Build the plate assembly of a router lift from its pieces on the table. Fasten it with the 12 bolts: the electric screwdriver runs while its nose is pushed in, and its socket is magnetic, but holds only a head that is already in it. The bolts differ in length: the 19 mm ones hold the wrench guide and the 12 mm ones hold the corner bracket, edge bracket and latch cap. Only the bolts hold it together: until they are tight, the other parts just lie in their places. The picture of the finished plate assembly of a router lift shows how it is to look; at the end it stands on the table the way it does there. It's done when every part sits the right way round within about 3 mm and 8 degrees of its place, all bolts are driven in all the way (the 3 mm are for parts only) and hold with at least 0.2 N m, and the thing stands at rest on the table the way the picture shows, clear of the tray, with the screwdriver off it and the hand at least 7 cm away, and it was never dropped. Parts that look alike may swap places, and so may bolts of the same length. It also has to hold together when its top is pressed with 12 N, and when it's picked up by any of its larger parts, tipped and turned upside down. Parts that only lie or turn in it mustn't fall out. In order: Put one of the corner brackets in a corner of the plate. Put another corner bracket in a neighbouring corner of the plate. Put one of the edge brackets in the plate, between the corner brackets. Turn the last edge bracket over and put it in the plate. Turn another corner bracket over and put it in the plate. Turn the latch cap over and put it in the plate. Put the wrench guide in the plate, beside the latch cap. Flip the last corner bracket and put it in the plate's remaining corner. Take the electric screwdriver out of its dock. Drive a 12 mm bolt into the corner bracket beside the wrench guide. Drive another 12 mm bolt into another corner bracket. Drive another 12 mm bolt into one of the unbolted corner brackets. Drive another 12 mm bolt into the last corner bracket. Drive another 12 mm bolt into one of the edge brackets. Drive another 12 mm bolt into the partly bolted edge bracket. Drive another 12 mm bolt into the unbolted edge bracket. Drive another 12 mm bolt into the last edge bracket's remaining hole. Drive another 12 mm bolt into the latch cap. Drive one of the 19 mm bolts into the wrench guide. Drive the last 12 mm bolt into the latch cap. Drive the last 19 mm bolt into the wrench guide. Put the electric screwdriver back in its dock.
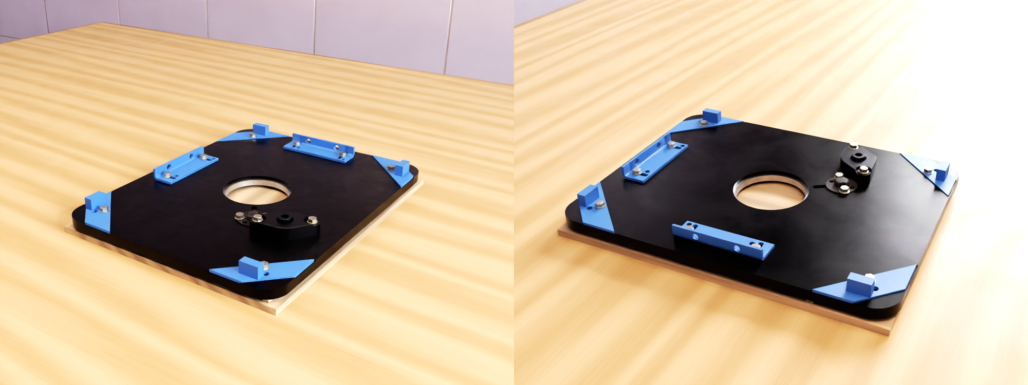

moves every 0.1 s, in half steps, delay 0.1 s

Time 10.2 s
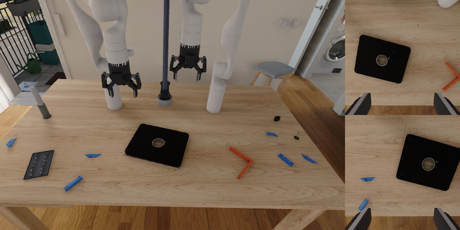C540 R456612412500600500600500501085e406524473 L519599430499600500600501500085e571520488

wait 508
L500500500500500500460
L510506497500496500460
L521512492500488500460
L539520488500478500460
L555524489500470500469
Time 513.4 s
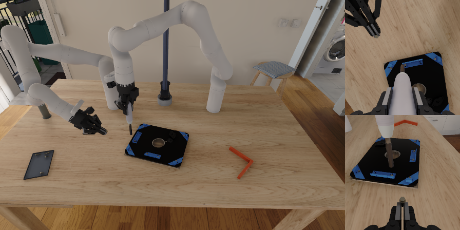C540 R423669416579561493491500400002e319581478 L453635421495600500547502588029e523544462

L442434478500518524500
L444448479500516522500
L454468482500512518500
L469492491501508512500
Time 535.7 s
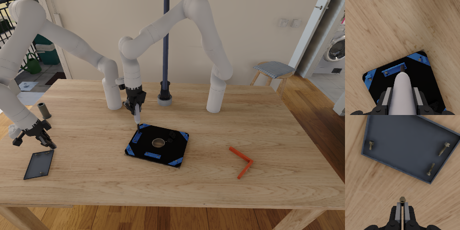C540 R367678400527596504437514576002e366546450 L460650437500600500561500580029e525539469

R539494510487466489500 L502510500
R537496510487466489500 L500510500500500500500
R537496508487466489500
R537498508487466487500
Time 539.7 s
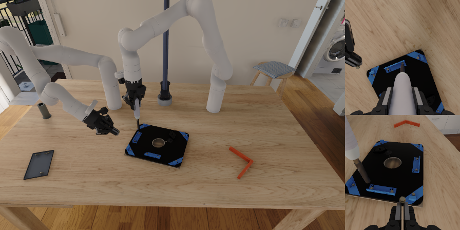C540 R438669416578562493491500400002e323580467 L460640437500600500561500580029e528537470

R500500500
hold
L500498500
hold
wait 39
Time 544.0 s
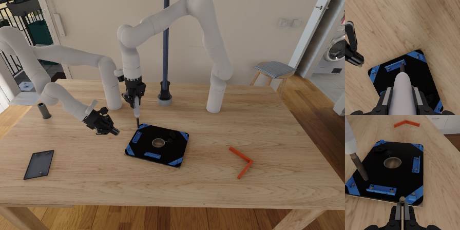C540 R438669416578562493491500400002e323580467 L460639437500600500561500580029e528537470

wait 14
L500496498500498500500
L497492494500494502500
L495486486502488504500
L492478479505480508500
L491472471505472510500
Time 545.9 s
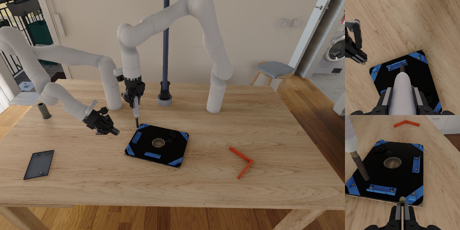C540 R438669416578562493491500400002e323580467 L460637435498600501555501583029e529537470

L491470467505468512500
L489466465505468512500
L489466465505468512500
L487466465505466512500
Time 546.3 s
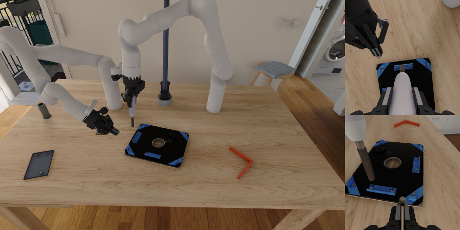C540 R438669416578562493491500400002e323580467 L457630428489599503535501594029e531537467

L487464465505466512500
L487462465505468512500
L488464463505468512500
L491472465505470510500
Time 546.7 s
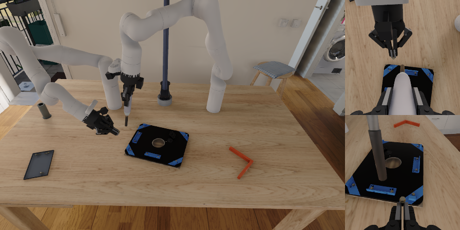C540 R438669416578562493491500400002e323580467 L455623421480598504512499599029e533537465

L489486471505476510500
L488502483503482508500
L489512491e492502503
L494514497
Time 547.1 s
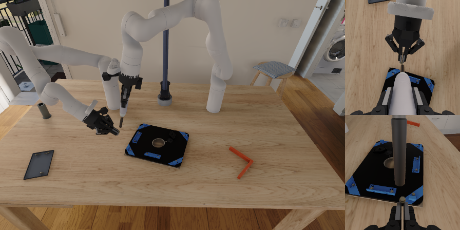C540 R438669416578562493491500400002e323580467 L452621415474597503495496600029e533537463

L494512499500500500500
L496508500
L498506500
hold
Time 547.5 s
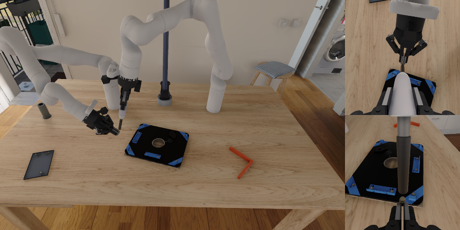C540 R438669416578562493491500400002e323580467 L451624415474597503495496600029e532538463

hold
L500500500
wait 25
L500500500
L500504502
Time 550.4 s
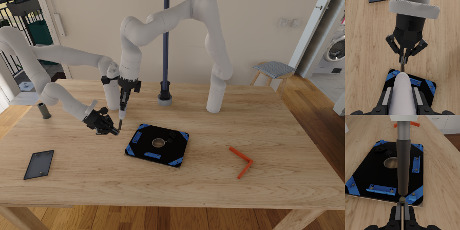C540 R438669416578562493491500400002e323580467 L451624415474597503495496600029e532538463

L498508502
L498508500
R500498500 L498506500
L498506500
